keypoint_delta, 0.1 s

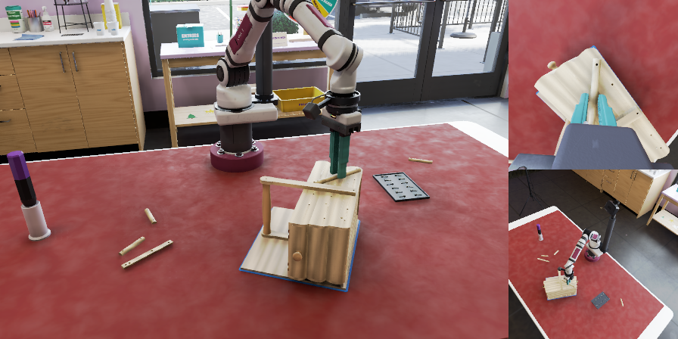R 172 409 807, 1 100 -1, 48 -2 -88, 14. Camera 570, -1 45 90, 100 2 0

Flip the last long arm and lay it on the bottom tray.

R483475506519501489513496486
